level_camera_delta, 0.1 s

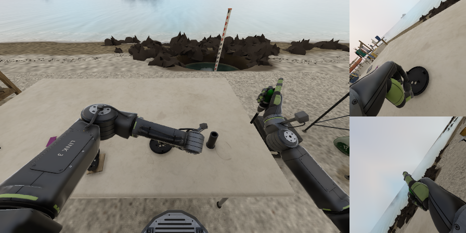R 343 286 448, -54 -19 82, 84 -16 52, 0, tips 66 95 80, 22 45 81, 5 36 71, -11 33 68, -29 47 75. L -31 519 339, -15 98 15, 70 21 -68, 0, tips 18 -36 104, 19 -56 105, 6 -43 72, -10 -40 64, -21 -39 58. Base. Head 0 45. Camera 589, 0 71 71, 100 0 0

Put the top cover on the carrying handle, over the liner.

R500499500500500500500t498501500i500500498m500501498r500501499l500501500 L488505503499469499506t500504502i499494502m500500502r500500501l500500502 B500500500
